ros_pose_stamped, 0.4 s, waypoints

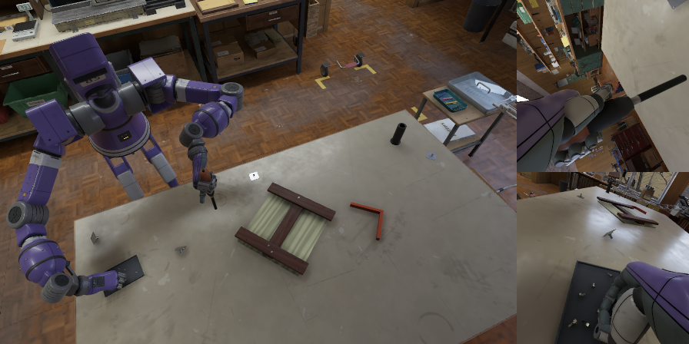R 511 -301 -2, -21 8 -98, 39 92 0, 0, tips 18 39 106, 19 52 108, 6 44 73, -10 40 65. L 625 152 311, 86 39 -34, -38 92 10, 0, tips 66 -96 78, 21 -30 73, 5 -26 65, -11 -25 60. Base. Camera 1162 -44 1119, -51 33 -79, 60 80 -5
right_pose: {position: {x: 0.5112, y: -0.3013, z: -0.0018}, orientation: {x: -0.197, y: -0.974, z: -0.020, w: 0.110}}
right_gripper: {position: 0.0000}
right_thumb: {thumb_x: 0.0177, thumb_y: 0.0393, thumb_z: 0.1057}
right_index: {index_x: 0.0191, index_y: 0.0522, index_z: 0.1076}
right_middle: {middle_x: 0.0064, middle_y: 0.0435, middle_z: 0.0731}
right_ring: {ring_x: -0.0099, ring_y: 0.0402, ring_z: 0.0653}
left_pose: {position: {x: 0.6250, y: 0.1518, z: 0.3112}, orientation: {x: -0.130, y: 0.807, z: 0.153, w: 0.555}}
left_gripper: {position: 0.0000}
left_thumb: {thumb_x: 0.0656, thumb_y: -0.0958, thumb_z: 0.0782}
left_index: {index_x: 0.0213, index_y: -0.0297, index_z: 0.0728}
left_middle: {middle_x: 0.0050, middle_y: -0.0256, middle_z: 0.0652}
left_ring: {ring_x: -0.0109, ring_y: -0.0246, ring_z: 0.0597}
base: {forward: 0.0000, left: 0.0000, turn_left: 0.000}

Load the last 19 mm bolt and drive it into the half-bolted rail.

right_pose: {position: {x: 0.5115, y: -0.3016, z: -0.0017}, orientation: {x: -0.203, y: -0.973, z: -0.020, w: 0.112}}
right_thumb: {thumb_x: 0.0182, thumb_y: 0.0426, thumb_z: 0.1043}
right_index: {index_x: 0.0191, index_y: 0.0485, index_z: 0.1059}
right_middle: {middle_x: 0.0065, middle_y: 0.0436, middle_z: 0.0690}
right_ring: {ring_x: -0.0099, ring_y: 0.0402, ring_z: 0.0610}
left_pose: {position: {x: 0.6249, y: 0.1512, z: 0.3117}, orientation: {x: -0.130, y: 0.809, z: 0.153, w: 0.553}}
left_thumb: {thumb_x: 0.0645, thumb_y: -0.0956, thumb_z: 0.0794}
left_index: {index_x: 0.0213, index_y: -0.0296, index_z: 0.0688}
left_middle: {middle_x: 0.0052, middle_y: -0.0290, middle_z: 0.0615}
left_ring: {ring_x: -0.0110, ring_y: -0.0278, ring_z: 0.0550}
